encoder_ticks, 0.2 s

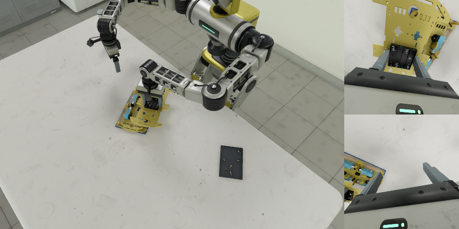R joints 85 64 -84 105 -92 92 -124, 429 -309 898, 0 -1 -100, -26 -97 0, 110. L joints 85 12 -93 90 -95 86 111, 422 -13 853, 0 1 -100, 55 -84 -1, 63. Torso joints 356. Base. Camera 858 651 1822, -38 -46 -80, -76 65 -1
3015,2775,1090,3243,1002,3095,637,110,3016,2181,990,3067,970,3031,3316,63,356,0,0,2048

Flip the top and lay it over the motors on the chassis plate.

3015,2775,1090,3243,1002,3095,637,110,3015,2170,990,3050,970,3031,3310,53,356,0,0,2048
